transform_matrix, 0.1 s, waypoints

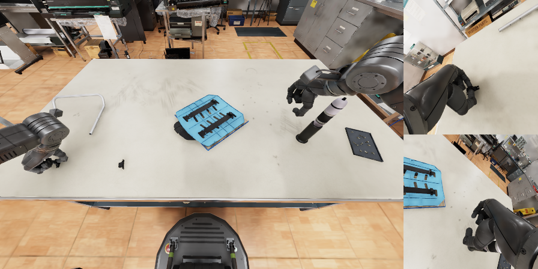R 499 -298 933, 0 0 -100, 100 0 0, 16, tips 17 26 106, 17 69 108, 6 43 74, -10 40 66, -21 39 60. L 364 563 762, -2 7 -100, 34 -94 -7, 0, tips 17 -35 105, 19 -55 107, 7 -44 72, -10 -40 64, -21 -39 58. Base. Camera 156 2 1251, 59 1 -81, 1 -100 0
right matrix: 0.001 1.000 -0.001 0.499 1.000 -0.001 0.002 -0.298 0.002 -0.001 -1.000 0.933; gripper: 0.016; thumb: 0.017 0.026 0.106; index: 0.017 0.069 0.108; middle: 0.006 0.043 0.074; ring: -0.010 0.040 0.066; little: -0.021 0.039 0.060
left matrix: 0.939 0.344 -0.023 0.364 0.345 -0.936 0.067 0.563 0.001 -0.071 -0.997 0.762; gripper: 0.000; thumb: 0.017 -0.035 0.105; index: 0.019 -0.055 0.107; middle: 0.007 -0.044 0.072; ring: -0.010 -0.040 0.064; little: -0.021 -0.039 0.058
base: 0.000 0.000 0.000

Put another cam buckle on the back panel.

right matrix: 0.001 1.000 0.002 0.500 1.000 -0.001 -0.005 -0.298 -0.005 0.002 -1.000 0.933; thumb: 0.017 0.025 0.106; middle: 0.006 0.044 0.073; ring: -0.010 0.040 0.065; little: -0.022 0.040 0.059
left matrix: 0.939 0.343 -0.029 0.364 0.344 -0.937 0.065 0.563 -0.005 -0.071 -0.997 0.765; gripper: 0.001; thumb: 0.018 -0.038 0.105; index: 0.020 -0.052 0.106; middle: 0.007 -0.044 0.069; ring: -0.010 -0.040 0.061; little: -0.021 -0.040 0.054
